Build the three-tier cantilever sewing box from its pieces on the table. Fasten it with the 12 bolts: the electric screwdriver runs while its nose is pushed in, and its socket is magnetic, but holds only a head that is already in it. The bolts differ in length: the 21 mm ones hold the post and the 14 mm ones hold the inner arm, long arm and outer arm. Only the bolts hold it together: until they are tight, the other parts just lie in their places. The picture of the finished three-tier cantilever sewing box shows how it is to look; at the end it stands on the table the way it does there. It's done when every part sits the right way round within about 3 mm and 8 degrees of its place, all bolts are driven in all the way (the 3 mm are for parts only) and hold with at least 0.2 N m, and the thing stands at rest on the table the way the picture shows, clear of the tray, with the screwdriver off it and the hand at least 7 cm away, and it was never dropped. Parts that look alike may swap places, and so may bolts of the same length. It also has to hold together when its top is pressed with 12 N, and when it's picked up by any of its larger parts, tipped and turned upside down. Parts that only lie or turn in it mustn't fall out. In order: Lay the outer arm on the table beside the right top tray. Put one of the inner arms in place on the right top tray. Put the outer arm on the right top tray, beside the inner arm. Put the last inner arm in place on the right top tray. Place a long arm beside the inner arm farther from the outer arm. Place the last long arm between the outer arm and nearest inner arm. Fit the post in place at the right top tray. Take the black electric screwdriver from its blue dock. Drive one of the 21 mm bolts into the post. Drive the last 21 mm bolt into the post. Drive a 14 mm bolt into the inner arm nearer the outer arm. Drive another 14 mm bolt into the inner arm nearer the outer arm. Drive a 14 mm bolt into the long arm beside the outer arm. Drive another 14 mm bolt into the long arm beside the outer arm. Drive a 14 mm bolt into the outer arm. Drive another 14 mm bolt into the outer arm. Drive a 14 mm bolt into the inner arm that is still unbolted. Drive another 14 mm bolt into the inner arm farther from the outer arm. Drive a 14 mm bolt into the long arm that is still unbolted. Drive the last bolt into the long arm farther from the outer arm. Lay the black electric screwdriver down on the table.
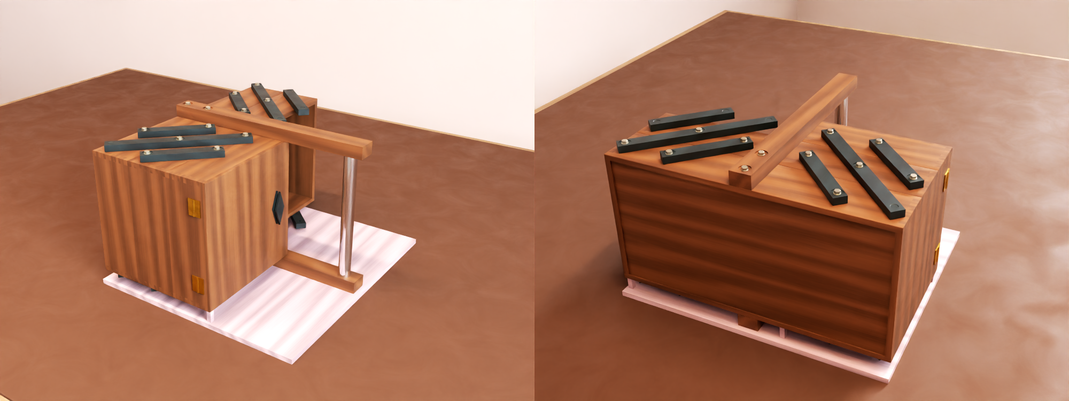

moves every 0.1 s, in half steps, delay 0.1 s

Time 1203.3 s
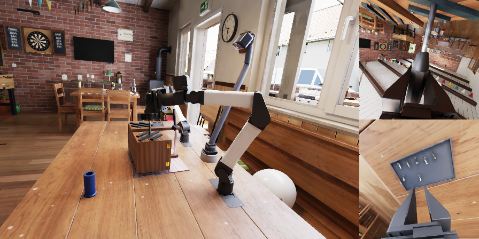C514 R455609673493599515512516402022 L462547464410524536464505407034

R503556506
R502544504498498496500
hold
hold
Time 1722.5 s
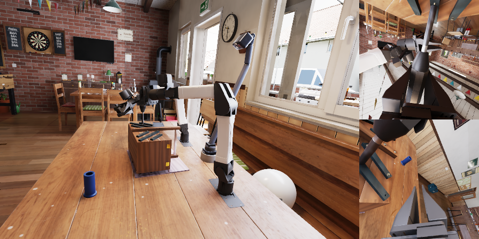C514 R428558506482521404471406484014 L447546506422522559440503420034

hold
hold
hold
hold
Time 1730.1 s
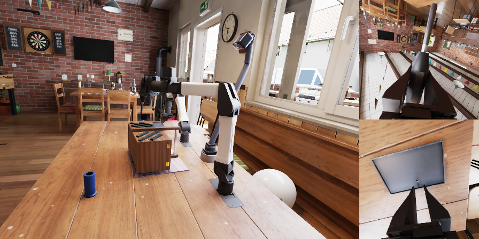C514 R471612672495600508474491596022 L448531505420507559441504419034

hold
hold
hold
hold
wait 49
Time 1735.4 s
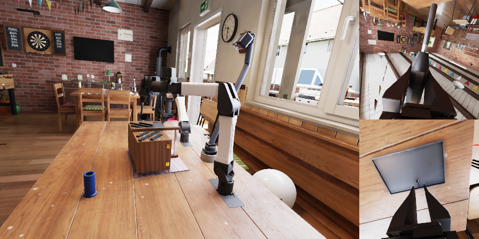C514 R471613672496600508474491596022 L448531505420508559441504419034

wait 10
R502520498496504500487
R492514497494508503500
R488514497493508505500
R488522495492508503500
R490528495490506503500
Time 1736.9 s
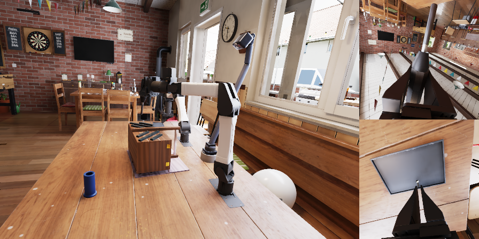C514 R470612672495600508476491597009 L448531505420508559441504419034

R494534495490504501500
R496536496
R498532496490502499500
R498526496
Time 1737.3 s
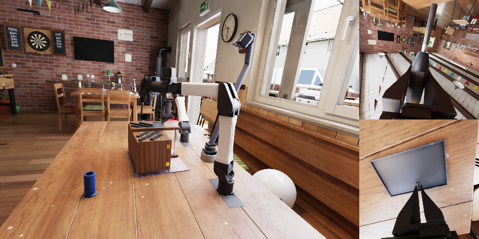C514 R470615671495600505476494597009 L448531505420508559441504419034

R498524498
hold
hold
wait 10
R496518498494502501503
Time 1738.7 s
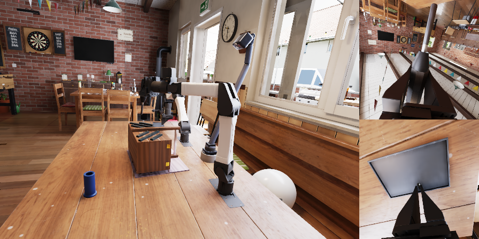C514 R470616671496600504476495597008 L448531505420508559441504419034

R496518498494502501503
R496518498494502501495
hold
R496518498494502499495
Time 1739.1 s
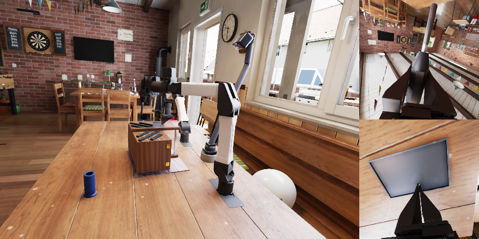C514 R470616671495600504477495597003 L448531505420508559441504419034

hold
R498518498
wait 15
R496498498496502502500 L506422497512502519500
R492456499502502504500 L510398497512506521500
R483424490501498506500 L529376487510512523500
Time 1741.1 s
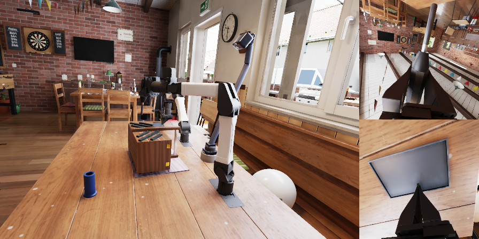C514 R470616671495600504476495597001 L448532505420509559441504419034

R469406467499490508500 L566354464509522529500
R452402437493480509500 L600334442510528537500
R438414393485472509500 L627324420512532545500
R428430360477464510500 L646316406515532554500
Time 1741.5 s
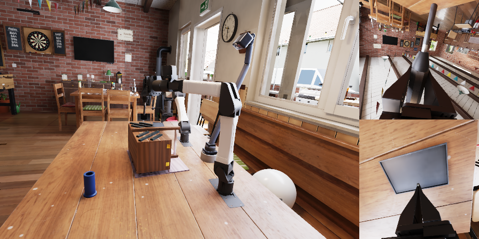C514 R466608666494600501472497596001 L454528500425511565435503424034

R425444342471460509500 L654322405516532564500
R432454332469460509500 L647350412514530566500
R441462327467460507500 L639386419508528565500
R445460330469460509500 L626410428504522561500
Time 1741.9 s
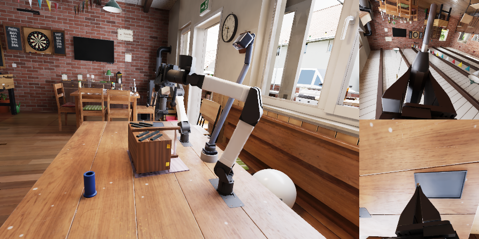C514 R455603647492599489456506589001 L473512486432494573428493431034

R446456334471460509500 L613420435502518560500
R450450334473460511500 L600420444502512557500
R454448335475460512500 L585418454505508555500
R460446333475460514500 L570418465505506551500
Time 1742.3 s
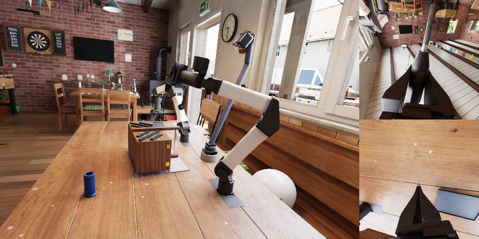C514 R447599626493597477440514578001 L486510477437488576425483436034

R465446332475460514500 L553424473506504545500
R469446332475460514500 L538432480506502539500
R474446335474458516500
R479446333474458516500
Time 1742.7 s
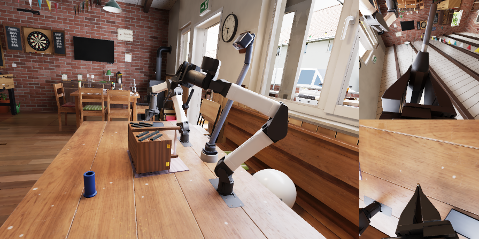C514 R441594604494594466425518564001 L490508474439484577426478437034

R486446334476458518500
R492444334476458518500
R498442337476458520500
R500440339476458522500
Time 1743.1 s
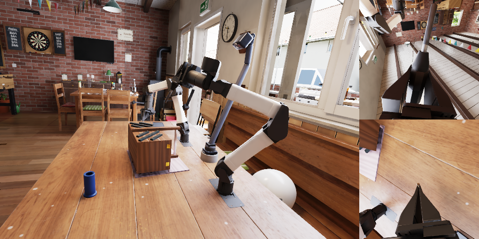C514 R438588582495590457413517546001 L491509474439484578425478437034

R500440343475458526500
R504438344475458526500
R507438346473456527500
R515438349471456527500
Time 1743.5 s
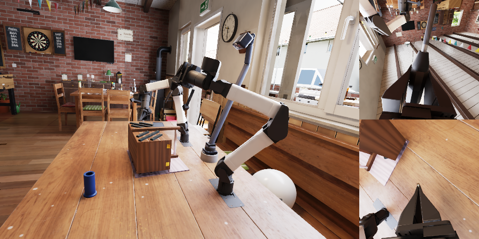C514 R438581561497586448404512525001 L491509474439484578425478437034

R521438351471456527500
R525434352469456529500
R527424352469456531500
R531416352467456533500
